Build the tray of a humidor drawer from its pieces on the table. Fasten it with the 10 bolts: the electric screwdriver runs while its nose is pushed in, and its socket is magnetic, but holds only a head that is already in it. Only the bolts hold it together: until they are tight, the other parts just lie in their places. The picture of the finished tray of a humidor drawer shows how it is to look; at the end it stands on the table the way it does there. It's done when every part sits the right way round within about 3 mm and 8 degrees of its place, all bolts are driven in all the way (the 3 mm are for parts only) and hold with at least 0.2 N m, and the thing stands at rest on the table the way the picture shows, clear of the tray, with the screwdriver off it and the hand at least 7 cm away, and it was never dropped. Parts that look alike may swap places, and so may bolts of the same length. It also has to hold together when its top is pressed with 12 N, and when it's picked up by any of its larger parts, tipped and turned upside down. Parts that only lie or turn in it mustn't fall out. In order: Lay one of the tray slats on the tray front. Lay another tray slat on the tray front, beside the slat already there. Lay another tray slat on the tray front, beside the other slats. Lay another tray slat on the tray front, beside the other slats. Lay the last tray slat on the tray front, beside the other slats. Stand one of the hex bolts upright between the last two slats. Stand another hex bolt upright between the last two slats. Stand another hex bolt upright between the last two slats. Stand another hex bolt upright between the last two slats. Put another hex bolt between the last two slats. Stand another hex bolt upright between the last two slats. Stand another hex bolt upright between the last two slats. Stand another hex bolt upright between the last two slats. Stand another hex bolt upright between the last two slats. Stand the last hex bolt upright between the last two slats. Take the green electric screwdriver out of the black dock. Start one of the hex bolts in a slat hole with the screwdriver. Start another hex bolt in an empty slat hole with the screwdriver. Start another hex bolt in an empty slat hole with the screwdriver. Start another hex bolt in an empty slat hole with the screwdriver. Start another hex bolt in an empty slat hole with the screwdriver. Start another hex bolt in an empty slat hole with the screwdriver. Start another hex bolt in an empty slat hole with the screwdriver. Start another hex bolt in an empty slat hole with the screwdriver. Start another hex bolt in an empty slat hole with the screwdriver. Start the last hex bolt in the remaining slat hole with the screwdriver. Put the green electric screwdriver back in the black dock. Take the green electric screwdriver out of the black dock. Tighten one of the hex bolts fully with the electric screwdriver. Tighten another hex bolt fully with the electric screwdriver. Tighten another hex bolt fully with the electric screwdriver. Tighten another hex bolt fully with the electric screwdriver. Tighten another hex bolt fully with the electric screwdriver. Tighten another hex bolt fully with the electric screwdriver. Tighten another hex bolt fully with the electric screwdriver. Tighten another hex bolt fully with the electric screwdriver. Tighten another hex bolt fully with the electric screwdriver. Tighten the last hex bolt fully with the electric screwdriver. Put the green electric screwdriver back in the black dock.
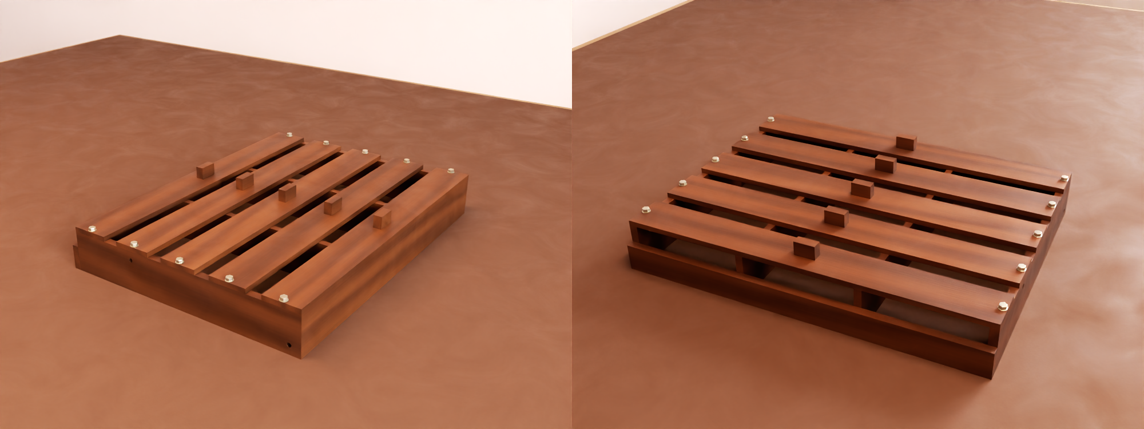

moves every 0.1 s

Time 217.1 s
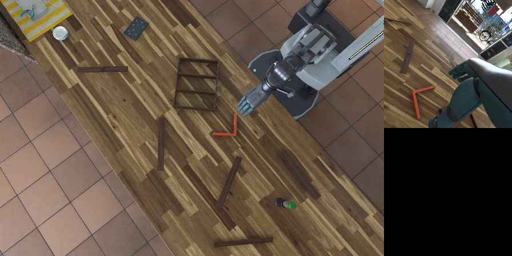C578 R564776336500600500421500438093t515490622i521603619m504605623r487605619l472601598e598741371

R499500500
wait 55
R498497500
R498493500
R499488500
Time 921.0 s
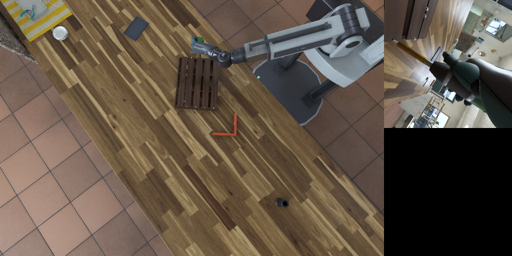C578 R502813445486526595402511483000t564597578i521543587m505534582r489534577l472541573e560787407

R500502499
R500502499
hold
hold
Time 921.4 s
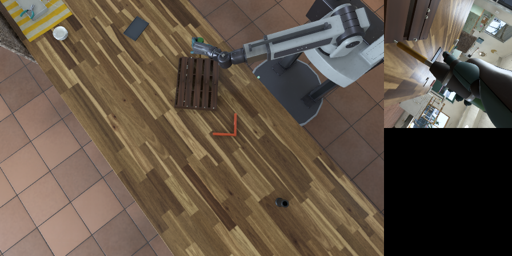C578 R502814445486526595402511483000t564597578i521543587m505534582r489534577l472541573e560788406

hold
hold
hold
hold
hold
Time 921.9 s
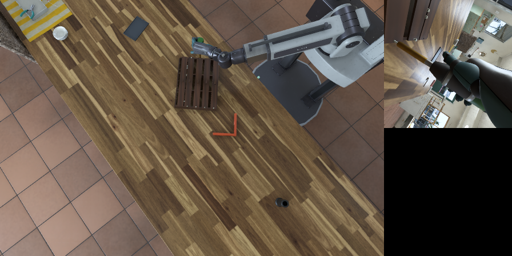C578 R502814445486526595402511483000t564597578i521543587m505534582r489534577l472541573e560787407

hold
hold
hold
hold
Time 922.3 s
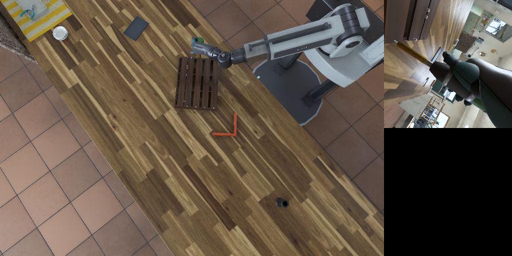C578 R502814445486526595402511483000t564597578i521543587m505534582r489534577l472541573e560787406

hold
hold
hold
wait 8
R500500499
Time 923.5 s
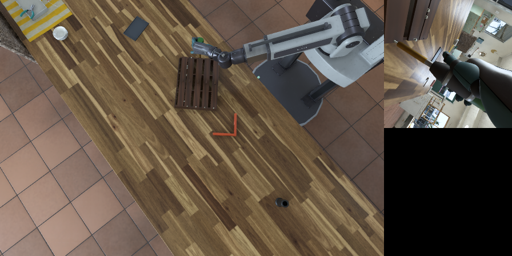C578 R502814445486526595402511483000t564597578i521543587m505534582r489534577l472541573e560787407

R500501499
R499503499
R499503499
R499502499
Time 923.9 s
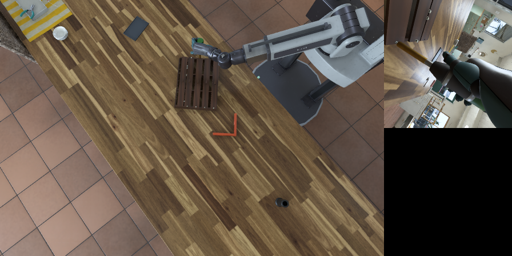C578 R502815445486526595402511483000t564597578i521543587m505534582r489534577l472541573e560788406

hold
hold
hold
hold
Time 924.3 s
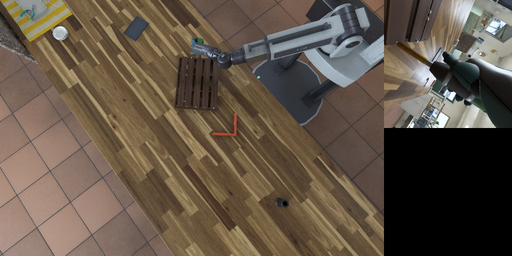C578 R502815445486526595402511483000t564597578i521543587m505534582r489534577l472541573e560789406

hold
hold
hold
hold
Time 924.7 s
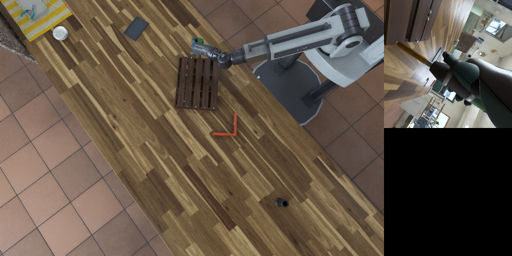C578 R502815445486526595402511483000t564597578i521543587m505534582r489534577l472541573e560789406

hold
hold
hold
hold
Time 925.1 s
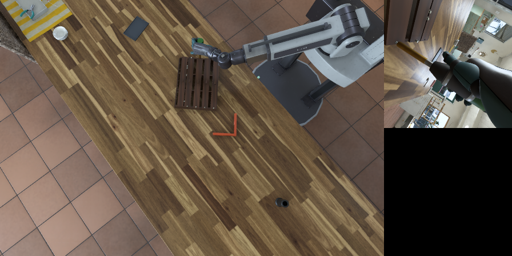C578 R502815445486526595402511483000t564597578i521543587m505534582r489534577l472541573e560789406

hold
hold
hold
hold
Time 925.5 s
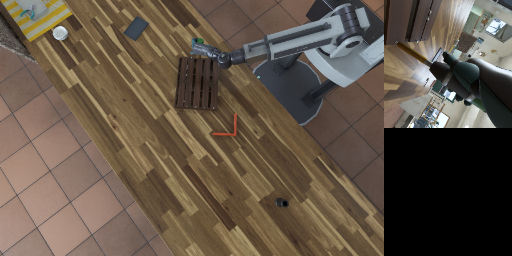C578 R502815445486526595402511483000t564597578i521543587m505534582r489534577l472541573e560789406

hold
hold
R500500500
R499502501
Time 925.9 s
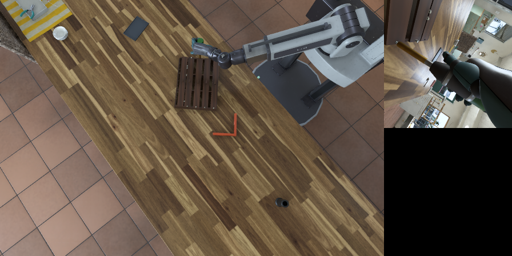C578 R502815445486526595402511483000t564597578i521543587m505534582r489534577l472541573e560788406

R499503501
R499504501
R499505501
hold
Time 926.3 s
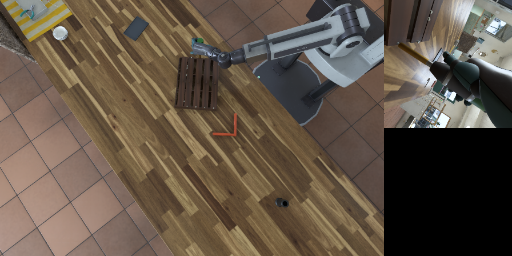C578 R502816445486527595402511482000t564597578i521543587m505534582r489534577l472541573e559789407

hold
R498502500
hold
R498502499
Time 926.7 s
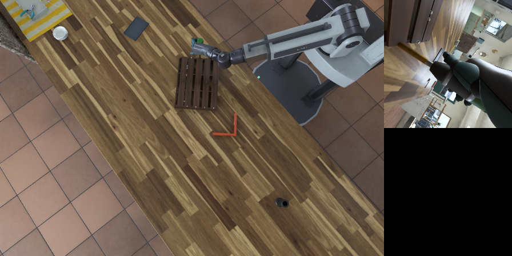C578 R502817445486528595402511482000t564597578i521543587m505534582r489534577l472541573e559789407

hold
R500502499l500499498
hold
R500502501
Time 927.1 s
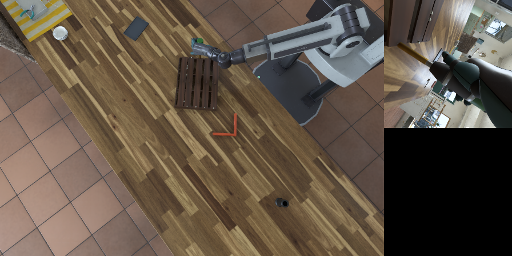C578 R502817445485528595402511482000t565596579i521543588m505535582r489534578l472541574e559789407

Rl500499497
hold
hold
hold
